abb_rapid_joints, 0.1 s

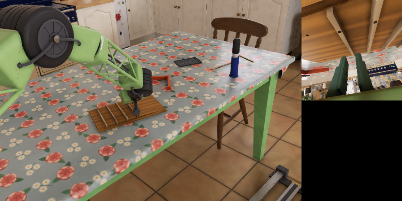R joints 13 64 69 68 39 72, 1169 -113 36, 53 48 -70, -68 74 0, 18. Torso joints 609. Base. Camera 230 -563 633, 81 30 -50, 31 -95 -7
MoveAbsJ [13.1,64.2,69.1,68.1,39.0,71.8], vmax, fine, tool0;
g_MoveTo 18.0;
Set_torso [609.0];
Set_base [0.0,0.0,0.0];

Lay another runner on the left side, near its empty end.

MoveAbsJ [13.1,62.1,69.1,65.8,39.8,74.8], vmax, fine, tool0;
